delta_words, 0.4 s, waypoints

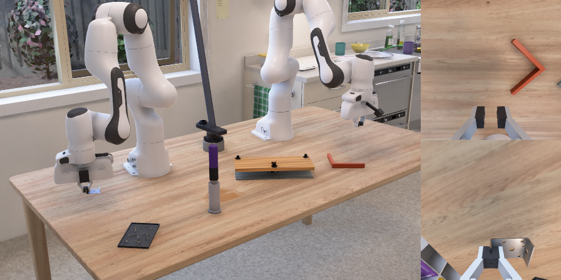R -456 701 1602, 0 100 0, 97 0 25, 0. L 613 608 2009, 0 100 0, -81 0 -59, 16. Camera 768, -1 31 95, 100 2 0

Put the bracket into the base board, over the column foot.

R right 92 up 76 near 28 ccw 27 close 1 L right 0
